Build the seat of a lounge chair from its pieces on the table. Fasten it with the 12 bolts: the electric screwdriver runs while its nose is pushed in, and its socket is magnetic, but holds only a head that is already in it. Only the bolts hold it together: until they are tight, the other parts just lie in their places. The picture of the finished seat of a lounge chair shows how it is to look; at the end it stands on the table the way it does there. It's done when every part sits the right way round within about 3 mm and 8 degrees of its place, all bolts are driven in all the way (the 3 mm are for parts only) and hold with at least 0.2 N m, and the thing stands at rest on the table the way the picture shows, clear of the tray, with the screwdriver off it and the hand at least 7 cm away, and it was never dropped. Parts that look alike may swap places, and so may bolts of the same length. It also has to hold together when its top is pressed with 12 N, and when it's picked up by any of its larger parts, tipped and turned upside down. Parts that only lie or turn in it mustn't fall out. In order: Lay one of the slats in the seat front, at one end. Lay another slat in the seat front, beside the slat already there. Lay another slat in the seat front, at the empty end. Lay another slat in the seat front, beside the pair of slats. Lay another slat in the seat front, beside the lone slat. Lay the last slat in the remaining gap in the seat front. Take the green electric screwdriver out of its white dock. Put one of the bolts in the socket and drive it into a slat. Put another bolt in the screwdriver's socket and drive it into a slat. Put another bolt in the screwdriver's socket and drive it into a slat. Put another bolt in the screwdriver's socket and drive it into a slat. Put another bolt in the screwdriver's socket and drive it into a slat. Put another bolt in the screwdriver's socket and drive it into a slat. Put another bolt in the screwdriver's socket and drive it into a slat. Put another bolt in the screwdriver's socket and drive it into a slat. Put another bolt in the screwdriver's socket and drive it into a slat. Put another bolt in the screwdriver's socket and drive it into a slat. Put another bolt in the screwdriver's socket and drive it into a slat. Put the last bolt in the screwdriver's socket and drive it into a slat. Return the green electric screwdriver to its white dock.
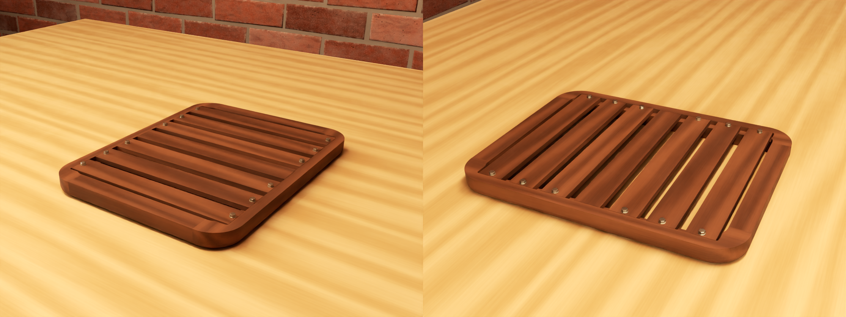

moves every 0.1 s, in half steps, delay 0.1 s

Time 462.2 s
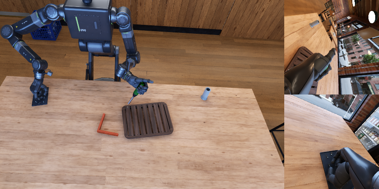C553 R347776450516598490451499413004t518533607i518561608m507543574r490541566l479539559e293708527 L513719425519485403407465488000t566406579i522460575m505463573r489468569l472458574e497756535

R498514501 L502472499
L503486501
hold
L500498500
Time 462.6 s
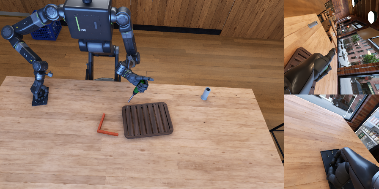C553 R347777450516598489451499413004t518533606i518561608m507543574r490541566l479539559e293708528 L513716425519485403407465488000t566406579i522460575m505463573r489468569l472458574e497756533

R500502500t500502500i500497500
Rt500501500i500499500
R501504502t500504499i501497499m500500498r500500498l500501499
Rt500506498i501495498m500500497r500500497l500500497
Ri501495498m500500497l501500497
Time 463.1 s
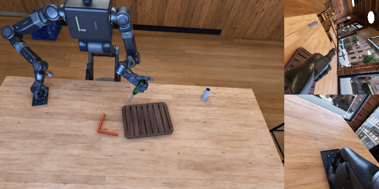C553 R347778450516598489451499413000t518537605i519557607m507543572r490541564l479539558e293709528 L513716425519485403407465488000t566406579i522460575m505463573r489468569l472458574e497756533

Rt500504498i500496498m500500497r500500497l501500497
R500496500t500503499m500500497r500500497
Ri500498500m500500497l500500498
Ri500497500m500500497r500500497l500500498
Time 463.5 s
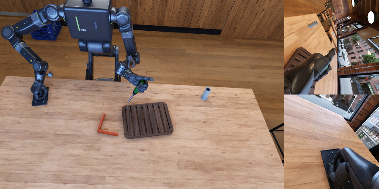C553 R347778450516598490451499413000t518540604i519554606m507543568r490540561l479539555e293708528 L513716425519485403407465488000t566406579i522460575m505463573r489468569l472458574e497756533

R502502499t500503499m500500497l500500498
R502498499i501496499m500500497r500501497l500501498
R503492501t501504499m500500497
R503486501m500501498l500501499
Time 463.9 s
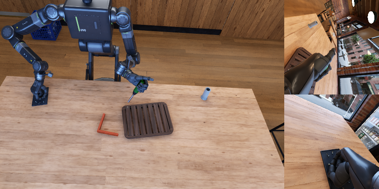C553 R347778450516598490451499413000t518540605i519553607m507544565r491541558l479540552e294709528 L513716425519485403407465488000t566406579i522460575m505463573r489468569l472458574e497756533

R502482499t501505498i501496498r499501499l500501499
R500478500m500501499r499501499
R500478500l500501499
R500484500i500495497r500501499
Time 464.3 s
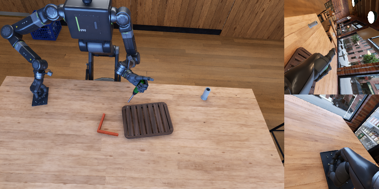C553 R347774450516598489451499413000t518541605i520553607m507545563r490542557l478541551e293707528 L513716425519485403407465488000t566406579i522460575m505463573r489468569l472458574e497756533

hold
hold
hold
hold
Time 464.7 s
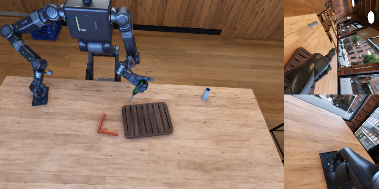C553 R347773450516598489451499413000t518541605i519553607m507545563r490543556l478542551e293707528 L513716425519485403407465488000t566406579i522460575m505463573r489468569l472458574e497756533

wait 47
Rt500505498
hold
hold
hold
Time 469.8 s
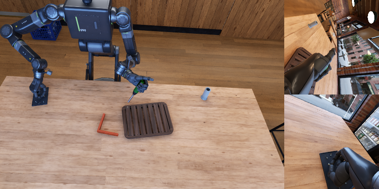C553 R347773450516598489451499413000t518541605i519554607m507545563r490543556l478542551e293707528 L513716425519485403407465488000t566406579i522460575m505463573r489468569l472458574e497756533

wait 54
Ri501494496
hold
hold
hold
hold
hold
hold
hold
hold
hold
hold
hold
hold
hold
hold
hold
hold
hold
hold
hold
hold
hold
hold
hold
hold
hold
hold
hold
hold
hold
hold
hold
hold
R500490500 L497494502500502500500
R498470501 L482480505497510499500
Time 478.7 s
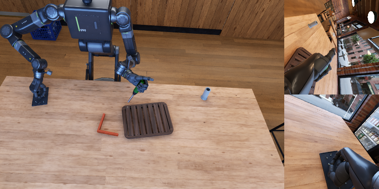C553 R347773450516598490451499413000t518541605i519554607m507545563r490543556l478542551e293707528 L513716425518485403407465488000t566406579i522460575m505463573r489468569l472458574e497756533

R500450500499498498500 L461468509492520498500
R506440498501492490500 L437462517485532495500
R511440495502488484500 L422462523481540493500e535494542
R517444493504484481500 L411462525480546494500
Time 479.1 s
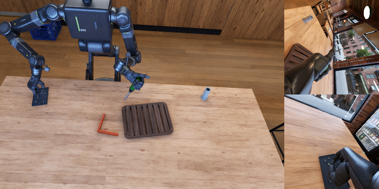C553 R348764450520597490454501411000t518541605i519554607m507545563r490543556l478542551e291703529 L503710427503477403406467505000t566406579i522460575m505463573r489468569l472458574e498756536

R519454492504484481500 L410462523480548494500
R516466492504484481500 L407464523478548493500
R515474490503484479500 L407466523478548493500l500501498
R516480492504484481500 L407466523478548493500
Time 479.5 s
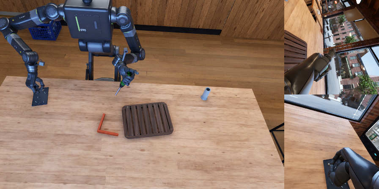C553 R351755449535593496466509406000t518541605i519554607m507545563r490543556l478542551e289696531 L481701433468462413413476542000t566406579i522460575m505463573r489468569l472458574e506754544

R517480493504484481500 L409464521478548493500
R517482493502484482500 L409462519477548491500
R517482493501486480500 L410462516477548491500r500498494
R516484492504486481500 L409462514477548491500
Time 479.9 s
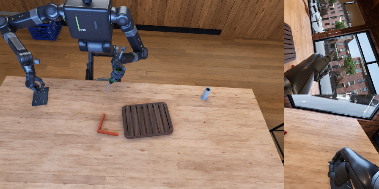C553 R355751448547588502478515404000t518541605i519554607m507545563r490543556l478542551e288695531 L461694439441453435430489571000t566406579i522460575m505463573r489468568l472459574e511752543

R516484492504486481500 L409462514480548492500
R518484491504484481500 L406462514480548492500m500498494
R519484492502484482500 L406460514477548491500
R519484492502484482500 L406458514477548491500
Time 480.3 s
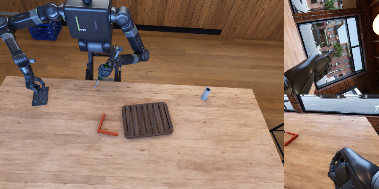C553 R358748446558581510490519402000t518541605i519554607m507545563r490543556l478542551e289695529 L442687444422449464456503590000t566406579i522460575m505463573r489468568l472459574e511751534

R519484492503484479500 L406454516477548491500
R517484493503484479500 L405454519478546493500
R517484493503484479500 L405454519478546493500
R520484494505484478500 L402456519477548491500
